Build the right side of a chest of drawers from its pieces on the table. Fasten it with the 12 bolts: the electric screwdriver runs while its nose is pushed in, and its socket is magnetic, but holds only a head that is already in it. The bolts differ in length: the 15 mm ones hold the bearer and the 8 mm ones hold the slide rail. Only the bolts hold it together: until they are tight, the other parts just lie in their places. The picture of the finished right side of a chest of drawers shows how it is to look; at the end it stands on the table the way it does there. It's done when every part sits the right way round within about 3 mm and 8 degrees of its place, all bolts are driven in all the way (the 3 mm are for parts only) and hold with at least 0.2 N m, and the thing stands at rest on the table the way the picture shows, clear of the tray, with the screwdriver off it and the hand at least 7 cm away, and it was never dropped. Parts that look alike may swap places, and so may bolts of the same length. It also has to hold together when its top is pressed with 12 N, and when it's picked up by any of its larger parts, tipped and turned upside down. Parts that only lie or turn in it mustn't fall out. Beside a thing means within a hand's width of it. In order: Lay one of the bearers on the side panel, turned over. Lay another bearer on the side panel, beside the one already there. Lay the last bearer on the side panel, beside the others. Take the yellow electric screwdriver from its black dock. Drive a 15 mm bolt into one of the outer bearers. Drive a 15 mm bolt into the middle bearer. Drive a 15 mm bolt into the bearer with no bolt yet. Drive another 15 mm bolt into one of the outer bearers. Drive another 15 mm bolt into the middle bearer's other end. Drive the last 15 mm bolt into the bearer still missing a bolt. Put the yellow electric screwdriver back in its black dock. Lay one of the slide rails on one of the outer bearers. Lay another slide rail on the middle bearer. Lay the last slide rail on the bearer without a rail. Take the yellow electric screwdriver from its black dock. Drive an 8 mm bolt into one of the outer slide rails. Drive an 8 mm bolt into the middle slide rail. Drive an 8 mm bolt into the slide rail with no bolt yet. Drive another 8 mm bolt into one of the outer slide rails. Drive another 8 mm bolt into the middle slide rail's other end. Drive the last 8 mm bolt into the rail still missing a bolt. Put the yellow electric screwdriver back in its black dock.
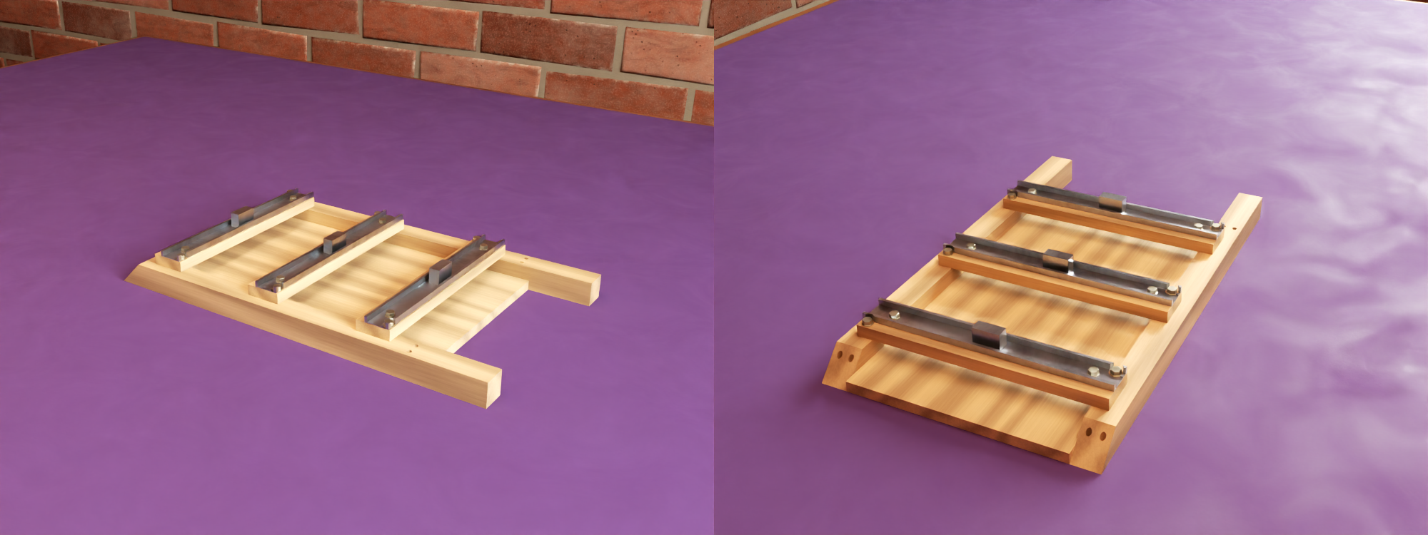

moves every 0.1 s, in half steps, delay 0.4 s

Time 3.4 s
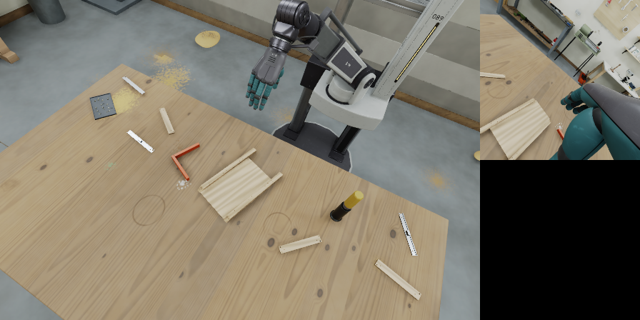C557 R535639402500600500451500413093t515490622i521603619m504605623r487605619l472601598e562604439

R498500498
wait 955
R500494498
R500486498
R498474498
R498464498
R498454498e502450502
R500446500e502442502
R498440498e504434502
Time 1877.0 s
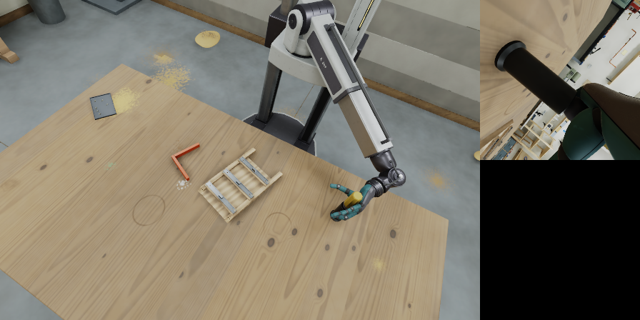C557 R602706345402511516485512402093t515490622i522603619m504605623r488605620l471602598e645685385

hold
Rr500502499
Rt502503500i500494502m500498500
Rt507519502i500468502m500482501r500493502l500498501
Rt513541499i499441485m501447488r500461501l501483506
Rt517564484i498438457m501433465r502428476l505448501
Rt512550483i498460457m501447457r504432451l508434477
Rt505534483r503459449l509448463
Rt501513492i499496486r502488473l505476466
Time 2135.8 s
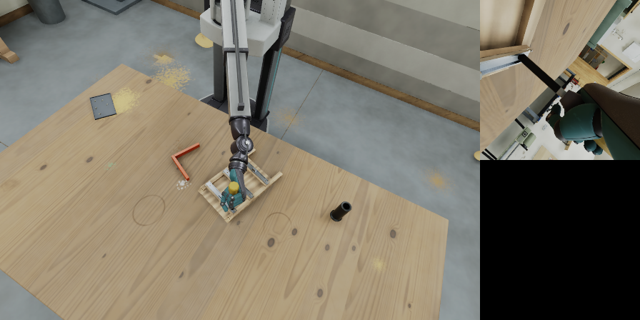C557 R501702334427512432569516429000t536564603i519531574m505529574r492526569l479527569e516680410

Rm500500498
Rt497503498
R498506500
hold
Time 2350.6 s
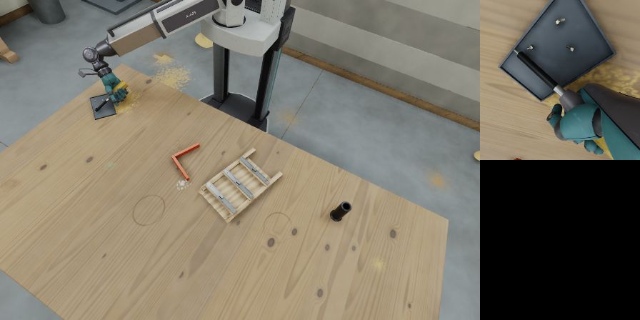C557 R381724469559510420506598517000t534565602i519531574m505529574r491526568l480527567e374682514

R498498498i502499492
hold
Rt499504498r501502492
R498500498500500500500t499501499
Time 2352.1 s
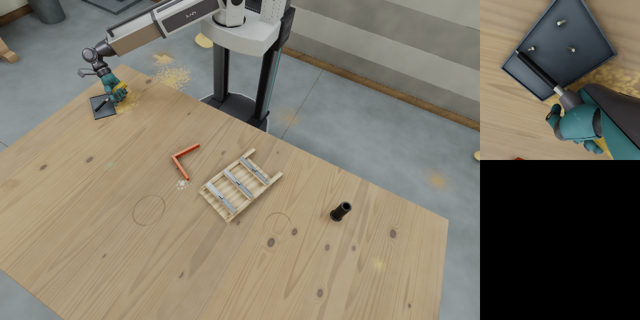C557 R380723468559510420507598517000t536564602i519532574m505529574r492526568l480528567e374682514

R500440502t499501499
R500448500
R500470498
R500490498r500500491
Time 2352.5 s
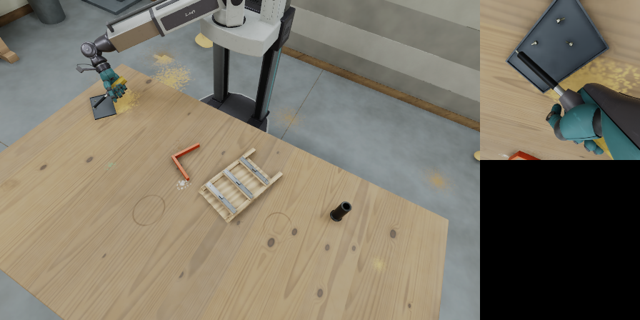C557 R381714469559510420507598517000t535564602i519532574m505529574r491526568l480527567e375673515

hold
Rt498502500
hold
Rt497502499
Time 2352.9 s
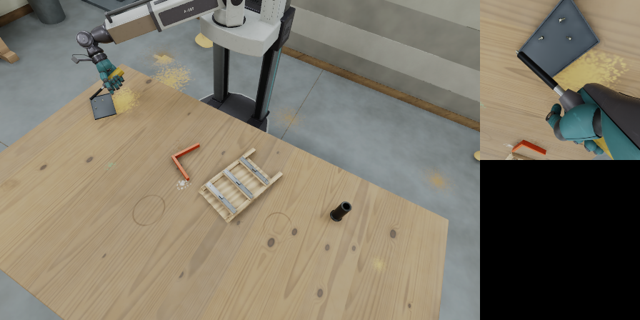C557 R381706470559510420506598517000t536564602i519532573m505529574r491526568l480527567e376667515

Rt498502499l503500483
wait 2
Rr501501491
Ri501498491
hold
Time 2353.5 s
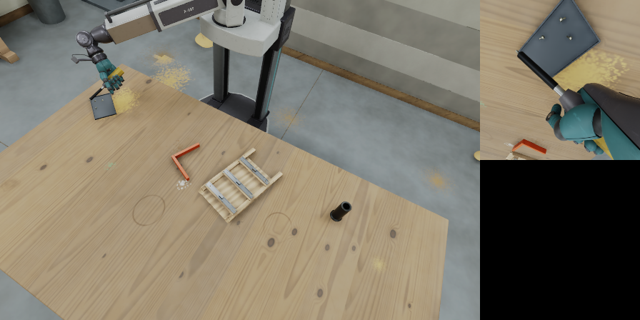C557 R381706470559510420507598517000t536564602i519532573m505529574r491526568l480527567e376667515

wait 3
Rr500501492
hold
hold
Rr499501492
Rl504501484
hold
Ri501499492
Rt499501499l503500484
hold
hold
Rl503500484
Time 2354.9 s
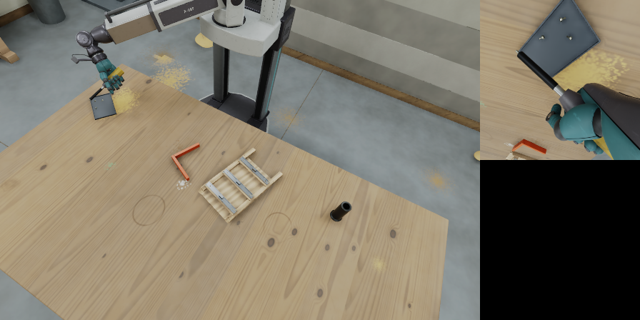C557 R381706470559510420507598517000t536564602i519531573m505529574r491526568l480528567e376667515

Rt498502500
hold
Rr500501491
hold
Rl502500484
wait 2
Rr501501492
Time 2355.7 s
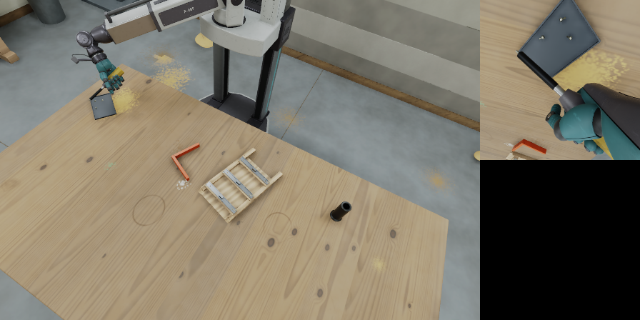C557 R381706470559510420507598517000t536564603i519531573m505529574r492526568l480527567e376667515

Rl503501484
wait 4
Rr500501491
hold
hold
Ri500500492r499501492
hold
hold
hold
Ri501499492
Rt498502499
Rt498502498
Rt498503498
Rt498502499
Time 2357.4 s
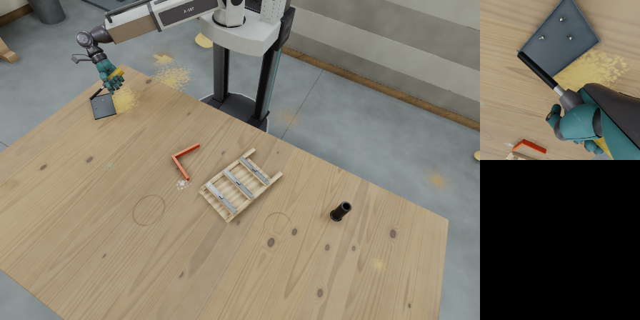C557 R381706470559510420507598517000t535564603i519532573m505529574r491526568l480527567e376667515

hold
hold
Rt498502499
Rr500501491
Rt498503499i502499492
hold
Rt498502499
Rt499501499
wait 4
Rt498502500r501501491
Rt497502500i501499492
hold
Rt497503499
Rt498502499
Rr500501491
Rt499501499
hold
Rr499500491
Rt498502499
Ri500498492
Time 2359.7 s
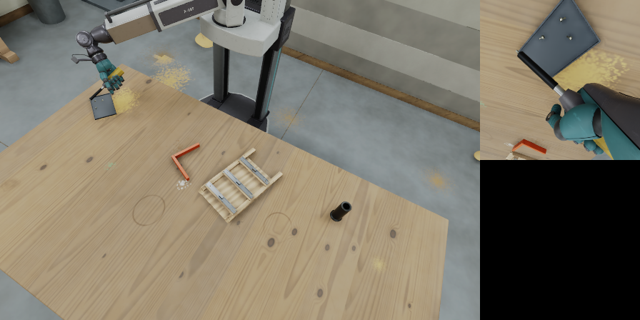C557 R381706470559510420507598517000t536564602i519532573m505529574r492526568l480527567e376667515

hold
Rt497503499
Rt498502499
Rr500501492
Rt499501499i501499492
hold
hold
hold
Rt499502500
Rt498502499
Rt498503499
hold
Rt499502499i502499492
Rr501501492
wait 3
Rr500501492
hold
Ri501499492
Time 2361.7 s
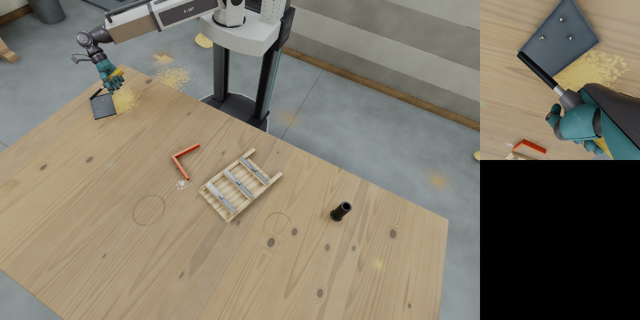C557 R381706470559510420507598517000t536564602i519531574m505529574r492526568l480527567e376667515

hold
Rr499501492
hold
hold
Ri500500492
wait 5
Ri501499492r500501492
hold
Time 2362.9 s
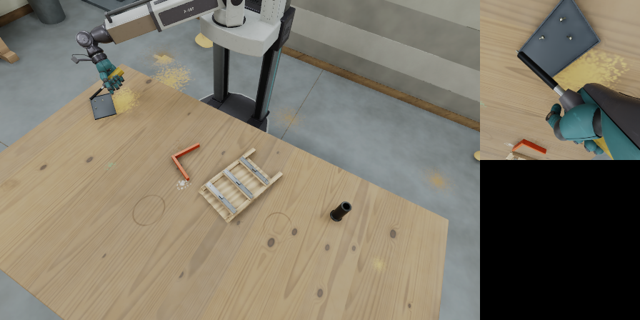C557 R381706470559510420507598517000t536564602i519532573m505529574r491526568l480527567e376667515

hold
hold
hold
Rt498502499
Rl502500485
Rt497502499
hold
Rr501501492
Rt499501500l503501485
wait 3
Rt498502499r500501491
hold
Rt498503498
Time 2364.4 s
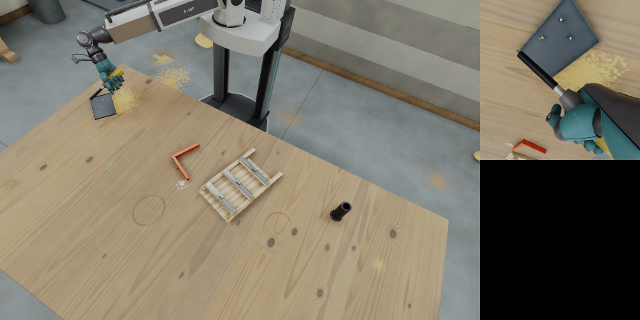C557 R381706470559510420507598517000t536564602i519532573m505529574r492526568l480528567e376667515

Rr499501491
Rt498502499i502499493
Rt499501500
hold
Rl503500484
hold
Rt498502499
Rt497502499i501499492
hold
Rt497503499
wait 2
Rt499501499
Ri501499492
Rr500501492
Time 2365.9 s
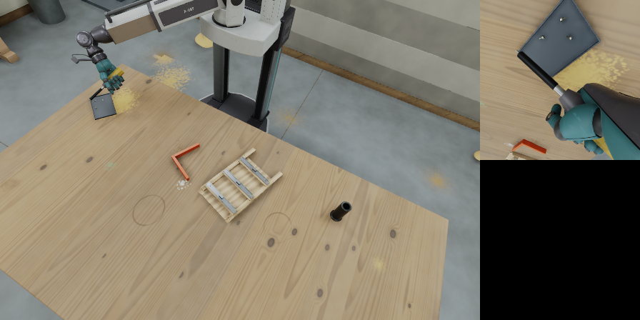C557 R381706470559510420507598517000t535564603i519532574m505529574r491526568l480528567e376667515

hold
Ri500499492
Rt498502499
Rt497502499
Rt497503499
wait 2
Rt499502499
R511498489504496508500t499501500i501498492
R534494472509486517500
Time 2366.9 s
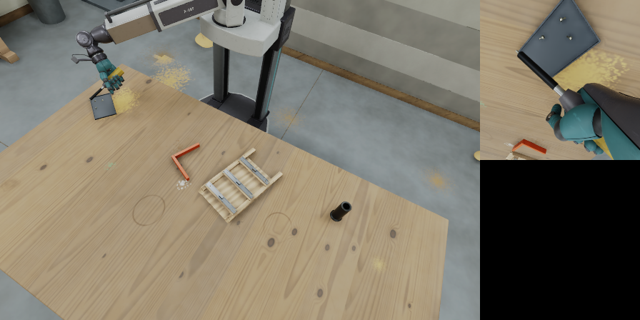C557 R381706470559510420507598517000t535564602i519532573m505529574r492526568l480528567e376667515

R557490454514476529500
R573488442516468535500
R580486435516464539500
R584484431517460543500i502499492r501501491l502500484
R586482429517456545500
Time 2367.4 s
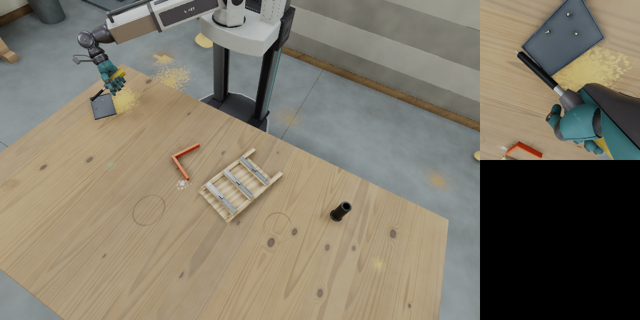C557 R388705465565521427494597522000t535564603i519531574m505529574r492526568l480527567e382663508

R590482428515454545500
R590482430513452545500
R588482433513450545500t498502499l503501484
R586480433511450543500r500501491
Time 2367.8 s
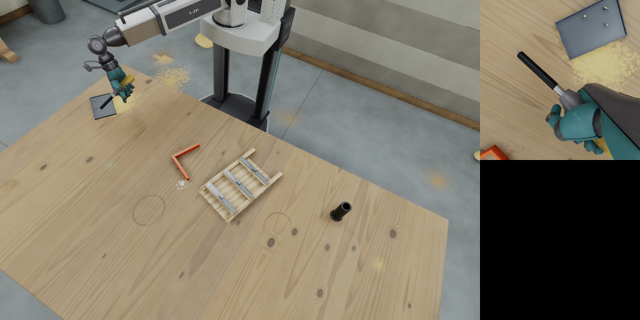C557 R406704452572549451458587525000t536564603i519531574m505529574r492526568l480527567e403652487

R584480433509450542500
R584482435509448542500
R586486439508446540500i501499492r499501491
R589488443506446540500
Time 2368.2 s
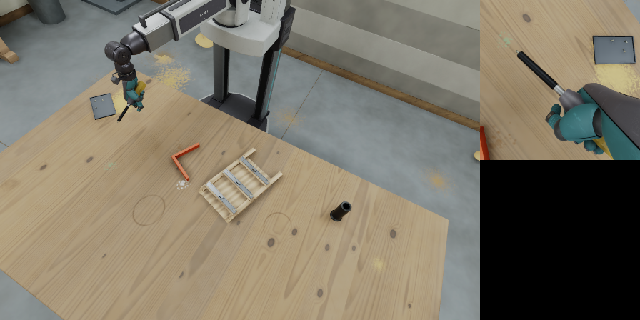C557 R424701439564574482426566511000t536564603i519531574m505529574r492526568l480528567e429644468

R589492445506446540500
R587492445506446540500
R585488443506444538500
R583488445504444538500
